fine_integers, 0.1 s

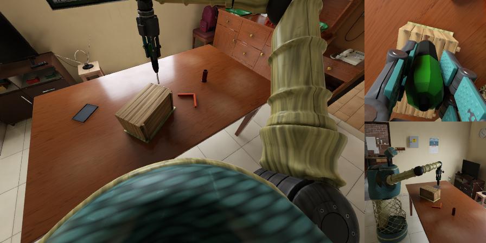R 791 -66 359, 1 1 -100, -75 -66 -1, 31. Base. Head -16 54. Camera 121 -21 675, 56 -17 -81, -28 -96 0
79125,-6601,35943,-28534,12849,-119,3134,0,0,0,-2880,9425

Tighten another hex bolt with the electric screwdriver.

78662,-7062,35741,-28574,12856,-49,2159,0,0,-1,-2884,9425
